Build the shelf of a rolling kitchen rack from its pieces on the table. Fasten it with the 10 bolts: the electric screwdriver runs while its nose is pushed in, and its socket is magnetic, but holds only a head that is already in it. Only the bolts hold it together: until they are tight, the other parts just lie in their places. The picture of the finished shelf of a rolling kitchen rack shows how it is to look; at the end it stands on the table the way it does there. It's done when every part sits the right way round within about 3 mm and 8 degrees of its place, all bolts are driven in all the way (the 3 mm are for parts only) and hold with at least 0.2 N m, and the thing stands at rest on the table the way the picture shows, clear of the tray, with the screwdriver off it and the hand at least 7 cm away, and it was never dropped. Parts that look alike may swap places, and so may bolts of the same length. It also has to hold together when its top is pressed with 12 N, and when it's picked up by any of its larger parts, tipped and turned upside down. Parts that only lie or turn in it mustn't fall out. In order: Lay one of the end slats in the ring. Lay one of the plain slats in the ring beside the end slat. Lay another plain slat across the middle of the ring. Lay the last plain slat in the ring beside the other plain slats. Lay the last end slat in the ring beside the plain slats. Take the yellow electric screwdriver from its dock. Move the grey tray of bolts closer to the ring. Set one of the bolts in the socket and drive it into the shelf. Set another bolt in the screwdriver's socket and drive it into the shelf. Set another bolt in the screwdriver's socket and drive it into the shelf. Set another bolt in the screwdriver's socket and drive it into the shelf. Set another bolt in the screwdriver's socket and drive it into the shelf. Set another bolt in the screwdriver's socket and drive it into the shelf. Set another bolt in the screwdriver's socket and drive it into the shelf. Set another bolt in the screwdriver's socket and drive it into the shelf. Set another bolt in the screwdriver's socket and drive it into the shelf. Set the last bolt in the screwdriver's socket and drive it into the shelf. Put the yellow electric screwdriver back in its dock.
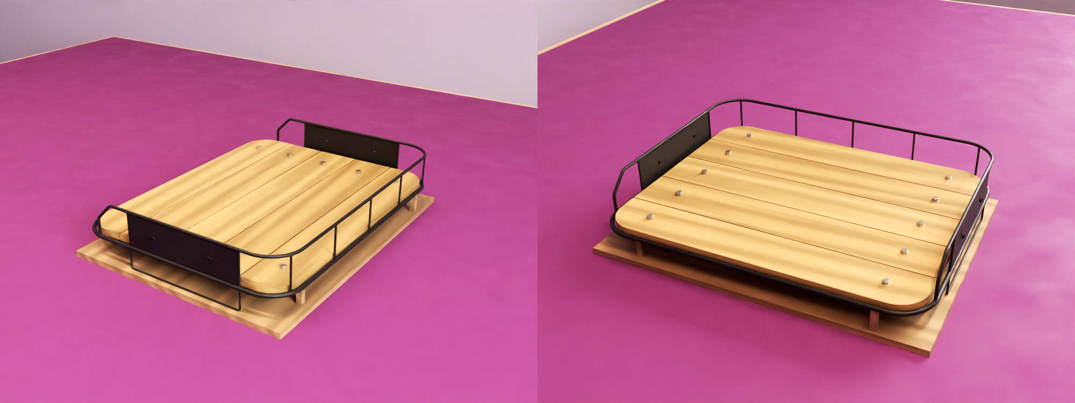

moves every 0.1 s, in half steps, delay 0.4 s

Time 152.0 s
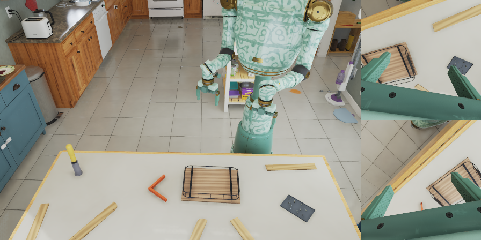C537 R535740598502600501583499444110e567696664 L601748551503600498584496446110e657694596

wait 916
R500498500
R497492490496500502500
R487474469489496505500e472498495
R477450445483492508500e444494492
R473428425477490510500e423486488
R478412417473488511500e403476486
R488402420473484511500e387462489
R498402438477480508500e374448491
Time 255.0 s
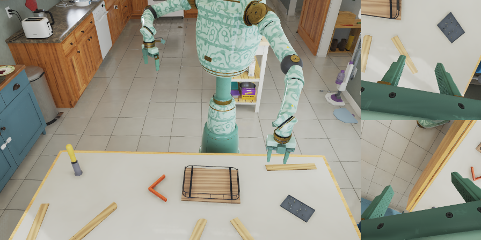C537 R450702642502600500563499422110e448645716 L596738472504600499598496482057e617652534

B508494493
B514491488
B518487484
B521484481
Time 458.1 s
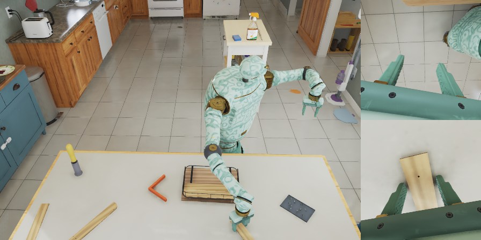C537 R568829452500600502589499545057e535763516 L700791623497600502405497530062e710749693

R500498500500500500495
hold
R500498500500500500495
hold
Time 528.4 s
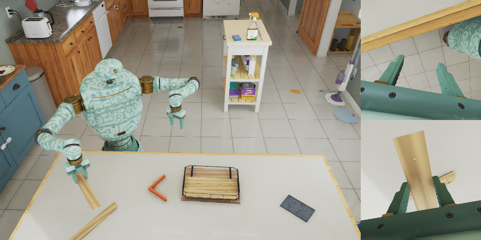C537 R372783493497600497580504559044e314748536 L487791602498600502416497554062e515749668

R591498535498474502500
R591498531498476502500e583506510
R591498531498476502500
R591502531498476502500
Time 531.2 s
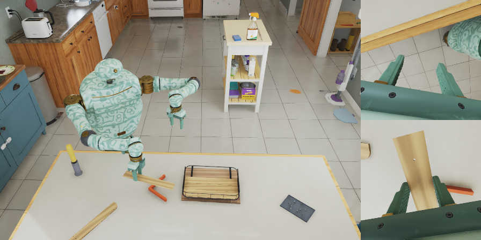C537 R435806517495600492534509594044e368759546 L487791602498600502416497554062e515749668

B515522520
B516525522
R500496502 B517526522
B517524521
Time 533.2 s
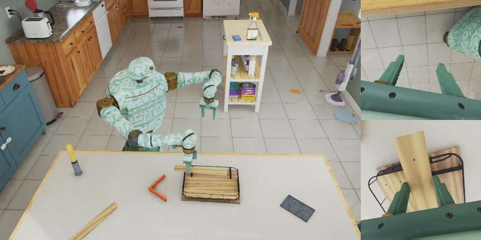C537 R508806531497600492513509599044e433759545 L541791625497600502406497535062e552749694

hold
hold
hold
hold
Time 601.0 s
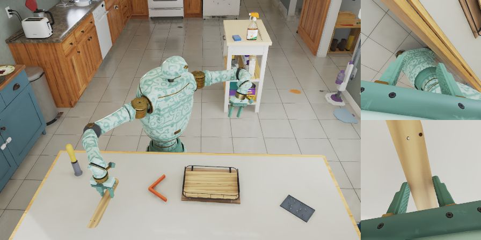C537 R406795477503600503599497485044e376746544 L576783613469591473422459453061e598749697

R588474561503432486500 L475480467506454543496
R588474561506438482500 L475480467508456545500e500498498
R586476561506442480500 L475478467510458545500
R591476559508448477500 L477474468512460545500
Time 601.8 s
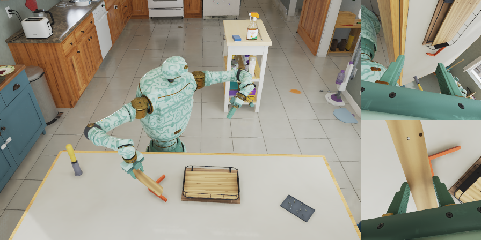C537 R440785503513598513567482572044e377746543 L564775599447569450501442419060e598749695

R592468563516474461500 L477476470517472552495
R592470561518478460500 L479478468519474554500
R592468561522482458500e522510484 L479476466521476554500
R592464561526488456500 L477474468523480555500e502528476
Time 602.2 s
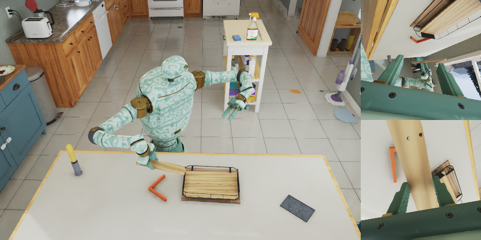C537 R463778518529592528531463588044e384748537 L558768590438552441548465419063e599750693

R593460559529492455500 L479474468523482555500e501542474
R591460559529496453500 L479476468523484555500e497550472
R591464559531498453500 L475476467522488557500e493554467
R591464559531498453500 L469474465521490554500e490554461
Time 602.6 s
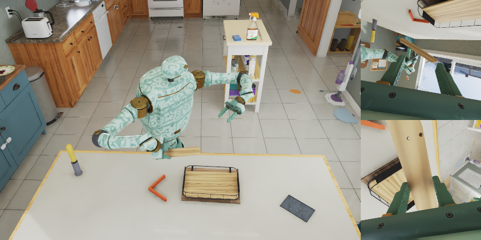C537 R482771531548575546504445584044e389750533 L552762582432535435570502429058e599752689

R589464559531498453500 L466476460521492550500e486554454
R581464556528498457500e553578491 L462480460518496542500e485550450
R571466549526500460500e562600500 L458486462513498531500
R553474535521502470500e551586509 L460490462508498521500
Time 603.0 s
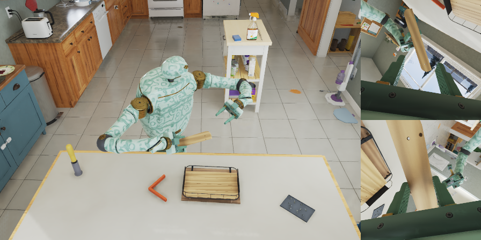C537 R501763544566543562479431570044e395755530 L546755575428517432567545441058e599762682

R534482523514502479500e537562512 L462492462505498513500
R517490514 L463494466501500506500
R506496505504500496500 L467498471
L476500480
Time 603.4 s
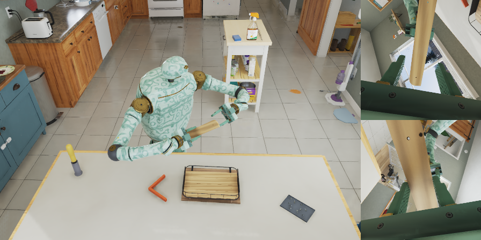C537 R517756555572509568457428555044e407770528 L538751565427505431552569450058e596772672

L485500488
L492500495
hold
hold
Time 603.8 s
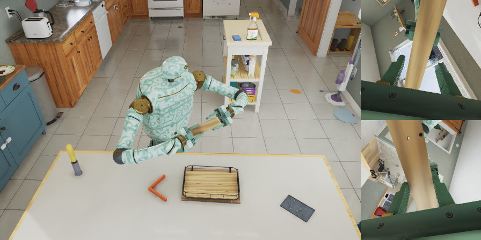C537 R520754557573500568452429551044e412778529 L531750558427502432549572451058e594772662

L500498502
hold
hold
hold
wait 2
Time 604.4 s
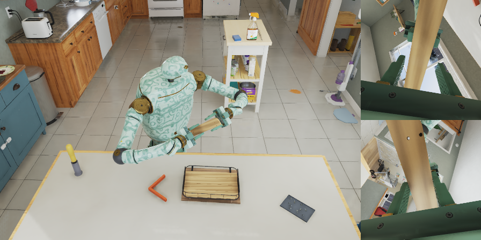C537 R520754557573500568452429551044e412779529 L529750557427502431549572451058e594772660

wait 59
L494498497
L487496493
L479496488
L474496483502500498500
L474498481
L479500486
L487500493
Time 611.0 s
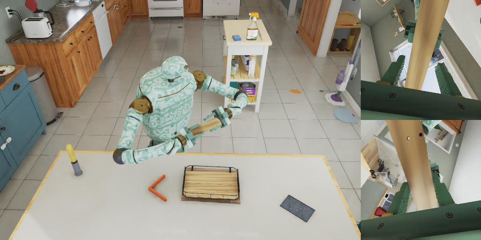C537 R520754557573500568452429551044e412779529 L527750555427502431549572451058e594771659

hold
hold
L500498502500500500495
hold
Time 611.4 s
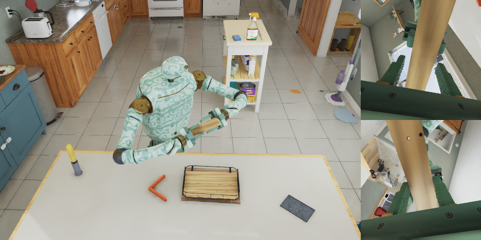C537 R520754557573500568452429551044e412779529 L522750552427503432549572451058e592770654

hold
L500500500500500500495
hold
L498498502498500500495
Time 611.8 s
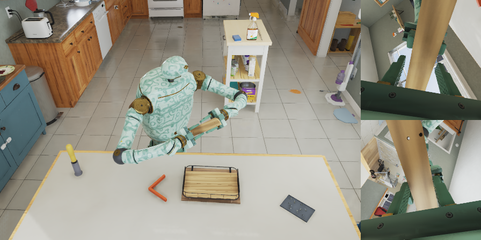C537 R520754557573500568452429551044e412779529 L522749551427503432549572451053e592769653

L498498502
L498498502500500500495
hold
hold
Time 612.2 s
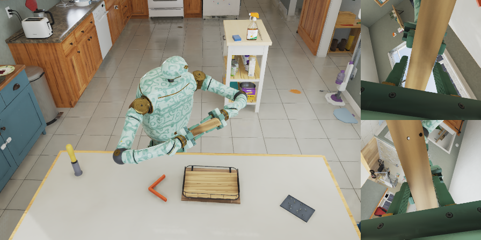C537 R520754557573500568452429551044e412779529 L522750551427503431549572451044e592770653

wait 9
R500500500500502500518
hold
hold
hold
hold
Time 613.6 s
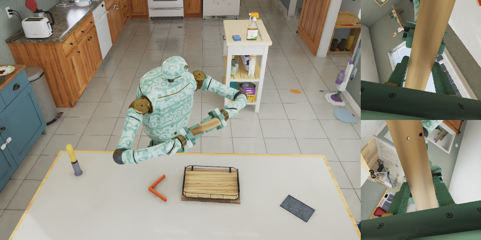C537 R520754557573500568452429551044e412779529 L522750551427503431550572451044e592770653

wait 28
R498498500 L500498502
R490500495 L507500509
R481500486e491508507 L518502518500500498500
R467500471498500502500e483514512 L533508531499500488500
R452502459496500504500e474512516 L543520536496500476500
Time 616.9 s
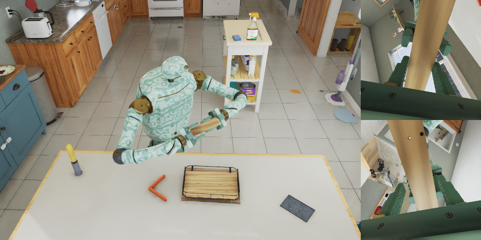C537 R520754557574500568452429552062e412779530 L522750551427503431549572451044e592770653

R436510453489500511500e462500514 L528538519494502457500
R424520454482500522500e455482510 L511556495494506439500
R418536456470498537500 L502564482495510433500
R415548461459498548500 L500564480497514431500
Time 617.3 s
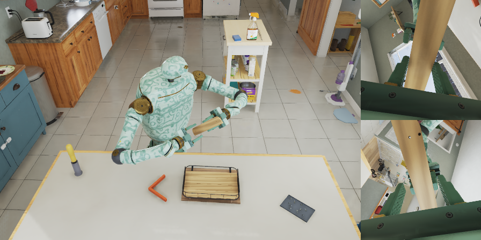C537 R517754554573500568452429552062e409780531 L525750554427505431551571451044e594769658

R415554465452498554500 L502562480497516433500
R411558465450498555500 L502562478498520436500
R409556463448500557500 L502562480500524436500
R405552460448500559500 L502560482502528438500
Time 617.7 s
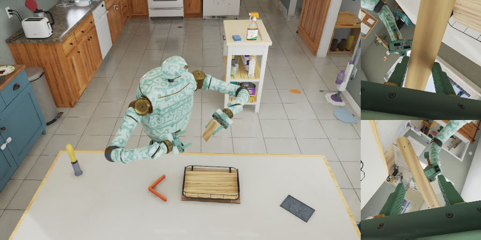C537 R503758544573517566462430560062e399775533 L530761556431528433571546446044e596763658

R404548458450500559500 L504558482504532440500
R404546456450500557500 L506558482508536440500
R414542457452500554500 L506556484510538443500
R425536462459500548500 L505554486511540447500
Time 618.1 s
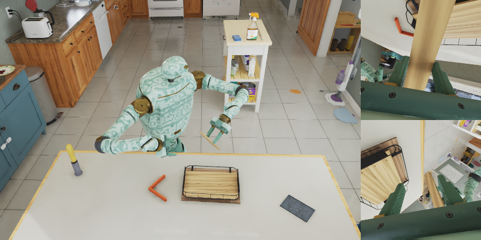C537 R483772536552570549490449585062e390759534 L532779551446562443574502433044e593755648

R446524473470500535500 L505552486515542449500
R467512485482498520500 L502552484519544452500
R483506492491498511500 L500552484522544456500
L499550486522540462500
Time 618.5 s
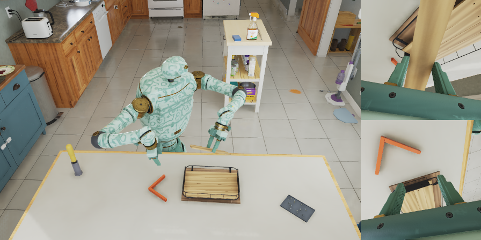C537 R464782527516597517505482598062e387753535 L534794548466585459547478415044e585750634

L499542492515526475500
L498530498505510488500
L498516500
L498506502500502500500
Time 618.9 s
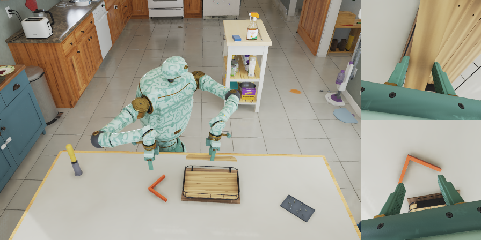C537 R456786523499600502506498600062e387753535 L537804546486597478512479403044e572747619

L498500502
hold
hold
hold
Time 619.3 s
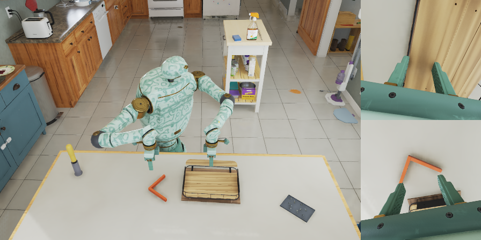C537 R456787523498600501506499600062e387753535 L537812544499599488493488401044e564750614

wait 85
L500500500
L500508500500498500500
L500518502
L502524502
L502528502
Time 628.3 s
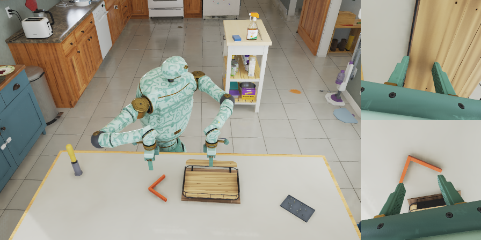C537 R456787523498600501506499600062e387753535 L537813544499599488492488401044e564750614

L500532502
L500530502
L500524500500500498500
L500516500e494502497
